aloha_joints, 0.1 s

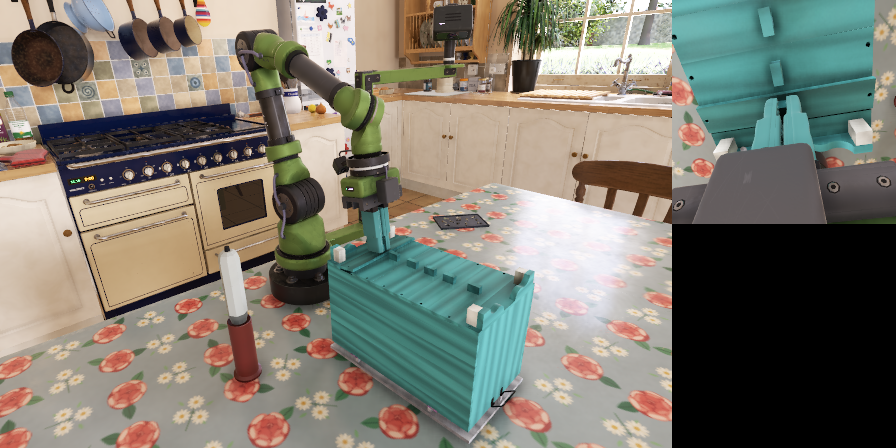R joints -13 -18 -11 132 -22 68 -21, 255 1 201, 14 2 -99, 11 -99 0, 7. Camera 718 -415 500, -75 53 -39, 59 80 -5
[-0.223, -0.320, -0.190, 2.309, -0.383, 1.185, -0.367, 0.07]

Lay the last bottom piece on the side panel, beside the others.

[-0.222, -0.326, -0.188, 2.317, -0.384, 1.183, -0.365, 0.00]
